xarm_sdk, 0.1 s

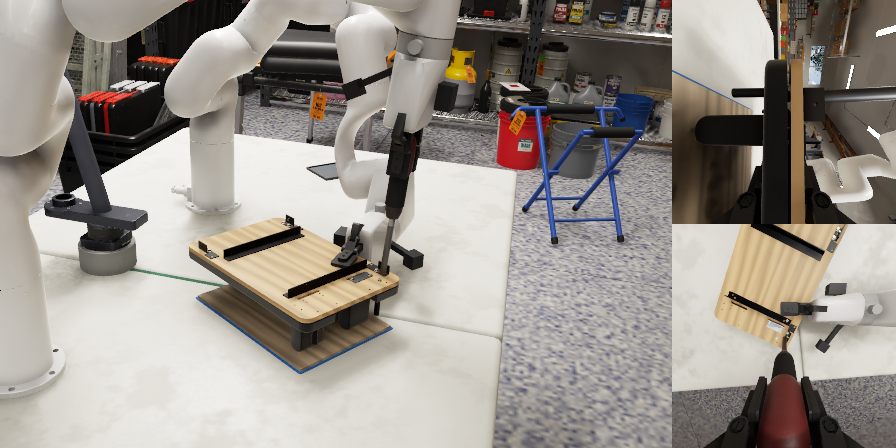R 530 -36 289, -8 -4 -100, 13 99 -5, 34. L 448 -18 83, -14 -99 -2, -1 -2 100, 24. Camera 670 -1010 610, -22 89 -40, 96 26 5
right.set_servo_cartesian([529.5, -35.7, 289.5, -176.9, -4.0, 172.4])
right.set_gripper_position(322)
left.set_servo_cartesian([447.9, -18.2, 82.6, 91.0, -0.5, -7.9])
left.set_gripper_position(230)

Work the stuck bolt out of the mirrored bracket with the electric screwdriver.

right.set_servo_cartesian([530.1, -36.3, 289.5, -176.5, -3.5, 172.3])
right.set_gripper_position(7)
left.set_servo_cartesian([444.3, -22.1, 76.7, 93.1, -0.2, -7.6])
left.set_gripper_position(3)
